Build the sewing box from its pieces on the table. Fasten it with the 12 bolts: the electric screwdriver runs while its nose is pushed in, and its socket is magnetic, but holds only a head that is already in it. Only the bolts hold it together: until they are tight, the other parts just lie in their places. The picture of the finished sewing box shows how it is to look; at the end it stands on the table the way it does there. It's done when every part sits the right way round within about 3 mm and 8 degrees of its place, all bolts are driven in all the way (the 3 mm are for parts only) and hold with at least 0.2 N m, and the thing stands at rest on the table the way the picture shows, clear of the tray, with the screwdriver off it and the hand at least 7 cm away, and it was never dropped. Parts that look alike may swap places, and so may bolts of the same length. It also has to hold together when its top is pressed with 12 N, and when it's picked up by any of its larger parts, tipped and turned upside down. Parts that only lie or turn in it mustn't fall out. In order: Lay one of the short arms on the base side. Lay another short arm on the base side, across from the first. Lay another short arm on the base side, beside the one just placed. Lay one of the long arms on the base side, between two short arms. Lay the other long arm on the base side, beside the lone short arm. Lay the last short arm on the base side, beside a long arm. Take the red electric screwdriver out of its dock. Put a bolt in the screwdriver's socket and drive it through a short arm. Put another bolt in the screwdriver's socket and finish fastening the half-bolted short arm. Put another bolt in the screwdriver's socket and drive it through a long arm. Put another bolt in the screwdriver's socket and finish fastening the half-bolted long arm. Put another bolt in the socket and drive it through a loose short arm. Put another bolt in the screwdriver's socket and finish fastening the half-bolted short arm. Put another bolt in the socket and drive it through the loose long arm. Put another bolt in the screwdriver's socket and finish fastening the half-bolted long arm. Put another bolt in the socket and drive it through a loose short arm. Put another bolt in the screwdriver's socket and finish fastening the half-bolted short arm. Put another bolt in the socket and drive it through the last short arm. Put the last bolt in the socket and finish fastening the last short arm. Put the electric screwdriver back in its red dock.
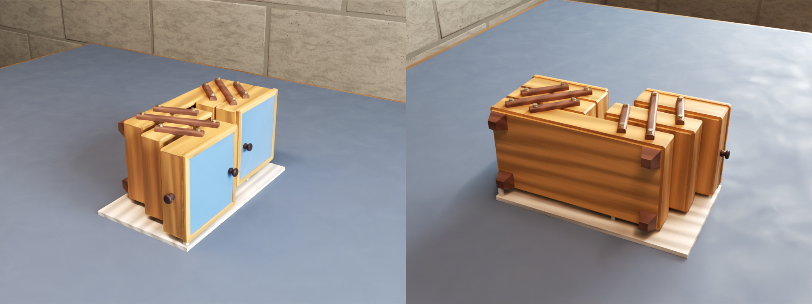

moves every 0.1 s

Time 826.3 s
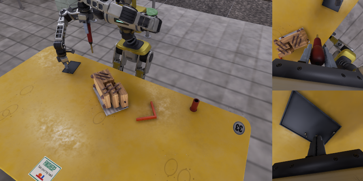C547 R359748546501600500555500416002e361670614 L423657529498600500514501599034e488616499

R523478493505503486500
R533479491507504481500
R541481491509505476500
R545482491510505474500
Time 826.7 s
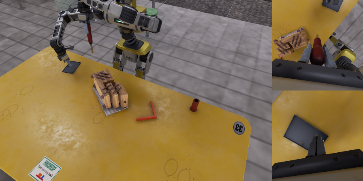C547 R373739543528596509549494413002e360671608 L423657529498600499514501599034e488616499

R547481490510505473500e500508477
R547479490511505473500
R546478490512505473500
R546478489512504474500
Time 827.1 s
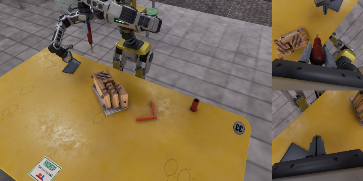C547 R392730538563575520539491408002e361676598 L423657529498600499514501599034e488616499

R545478488512504474500
R544478488513503474500
R542477488513503474500
R539478488512502476500
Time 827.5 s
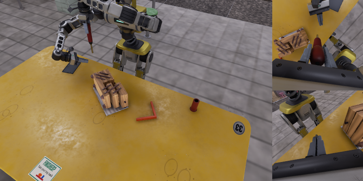C547 R411720533587541527532495405002e364683589 L423657529498600500514501599034e488616499

R535480489511502478500
R527485492509501482500
R517491495506501488500
R508496497503501494500e501502496
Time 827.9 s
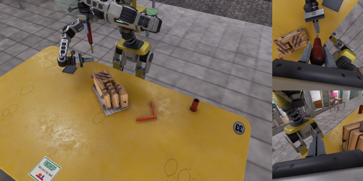C547 R423714529595513529530500405002e368690583 L423657529498600500514501599034e488616499

R503498499
hold
hold
hold
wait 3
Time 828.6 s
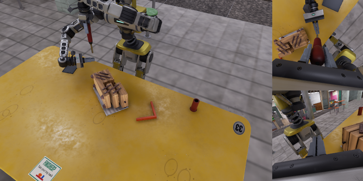C547 R424713529595511529529500404002e368689583 L423657529498600500514501599034e488616499

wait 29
L500502500
L500506500
L501512500
L501516501
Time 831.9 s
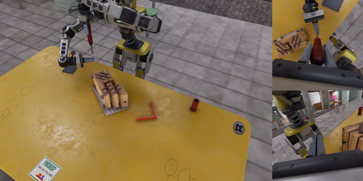C547 R424713529595511529529500404002e368689583 L423660529498600499514501599034e488617498

L501518501
L501517501
L500512501
L500508501
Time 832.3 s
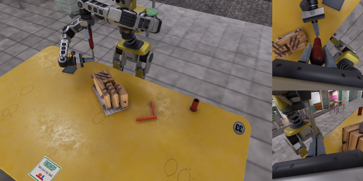C547 R424713529595511529529500404002e368689583 L423667529498600500514501599034e488620496

L500506501
L500505501
L500506500
L500507500
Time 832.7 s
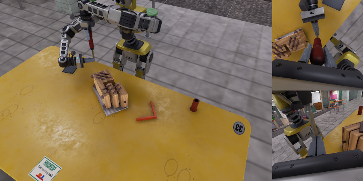C547 R424714529595512529529500404002e368689583 L423669529498600499514501599034e488621496

L500507500
L500507500
hold
hold
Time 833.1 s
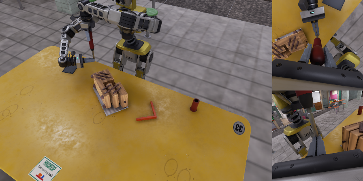C547 R424714529595512529529500404002e368689583 L423670529498600499514501599034e488621496

hold
L499502500
L499500500
L500498500
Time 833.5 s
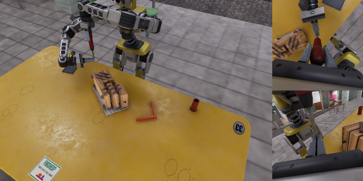C547 R424714529595512529529500404002e368689583 L423670529498600500514501599034e487621496

L500499500
L500499500
hold
hold
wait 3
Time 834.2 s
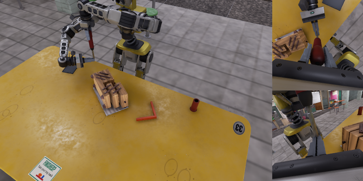C547 R424713529595512529529500404002e368689583 L423669529498600500514501599034e488621496

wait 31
R500499500500500499515
R500499500500500500512
hold
hold
